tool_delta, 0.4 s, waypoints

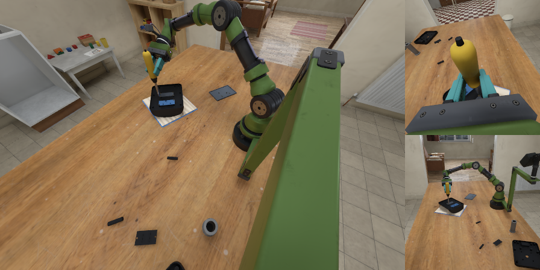R -227 327 595, -36 53 -76, -90 0 43, 33. Camera 537, 0 81 59, 100 0 0

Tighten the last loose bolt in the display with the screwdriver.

R501479508490490485490
